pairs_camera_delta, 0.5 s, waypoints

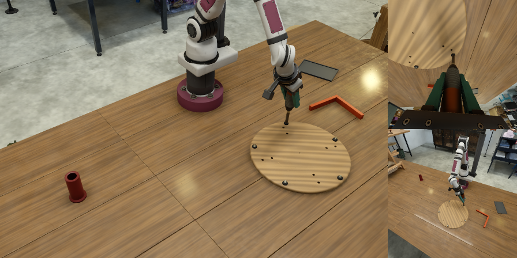R 311 -91 1218, 31 42 85, -60 -60 52, 32. Camera 867, 1 -75 -67

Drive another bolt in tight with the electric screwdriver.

position x=-6 y=+13 z=-11 rotation rx=+7.8 ry=+2.5 rz=-2.7 grip=-32
